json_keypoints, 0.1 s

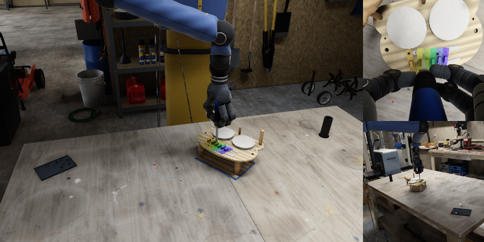R 716 123 193, 2 1 -100, 83 56 3, 15, tips 0 -21 158, 15 18 160, -15 15 160. Base. Camera 1749 16 793, -87 -3 -50, -4 100 0
{"arm": {"points": [713.8, 121.2, 313.0, 702.0, 113.0, 192.6, 730.7, 132.7, 193.5], "thumb": [0.0, -20.5, 158.3], "index": [15.2, 18.1, 159.9], "middle": [-15.2, 15.5, 159.5]}, "base": [0.0, 0.0, 0.000]}

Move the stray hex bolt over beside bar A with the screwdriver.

{"arm": {"points": [713.7, 121.3, 313.9, 707.7, 117.1, 193.7, 724.6, 128.7, 194.2], "thumb": [0.0, -4.5, 148.6], "index": [15.2, 1.1, 149.9], "middle": [-15.2, 3.9, 153.0]}}
